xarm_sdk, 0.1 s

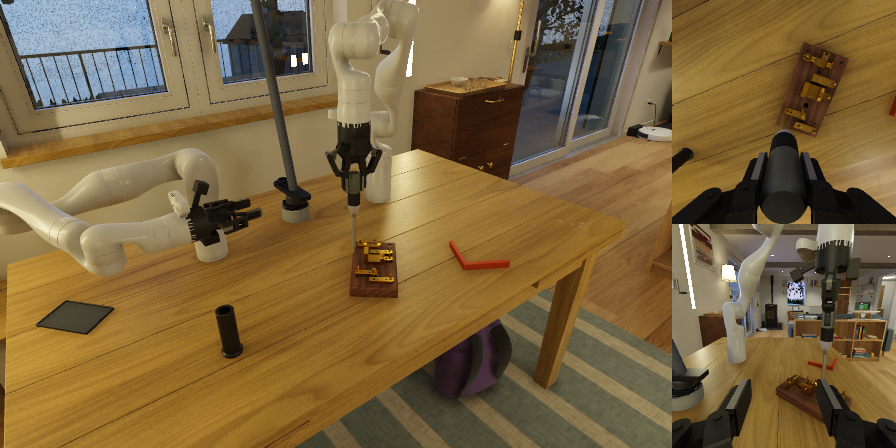R 333 -299 254, 0 100 -1, 100 0 1, 60. L 438 -66 298, 1 -2 -100, 36 93 -2, 31. Camera 1186 -616 687, -73 49 -48, 57 82 -3
right.set_servo_cartesian([332.6, -299.2, 253.9, 132.9, -89.3, 137.4])
right.set_gripper_position(600)
left.set_servo_cartesian([438.5, -66.1, 297.9, -179.1, 0.8, 158.9])
left.set_gripper_position(308)

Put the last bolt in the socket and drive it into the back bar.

right.set_servo_cartesian([332.6, -303.9, 260.3, 66.5, -89.7, 203.7])
left.set_servo_cartesian([450.6, -56.1, 277.0, -179.2, 0.9, 158.9])
left.set_gripper_position(0)
